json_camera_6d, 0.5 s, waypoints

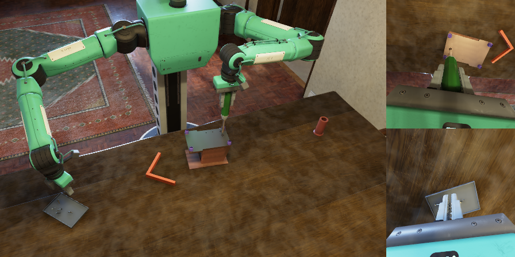R -474 238 1190, 10 68 73, 81 37 -45, 6. L 130 -100 1216, -2 71 71, -96 17 -21, 29. Camera 1096, 2 -71 -71
{"right": {"position": [-0.474, 0.238, 1.190], "rotation": [0.574, -0.638, 0.513, 0.813, 0.369, -0.451], "gripper": 0.006}, "left": {"position": [0.130, -0.100, 1.216], "rotation": [0.269, 0.686, -0.676, -0.963, 0.174, -0.206], "gripper": 0.029}}

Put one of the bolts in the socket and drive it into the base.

{"right": {"position": [-0.531, 0.280, 1.191], "rotation": [0.832, -0.387, 0.397, 0.555, 0.598, -0.579], "gripper": 0.008}, "left": {"position": [0.130, -0.101, 1.215], "rotation": [0.269, 0.686, -0.676, -0.963, 0.174, -0.207], "gripper": 0.001}}
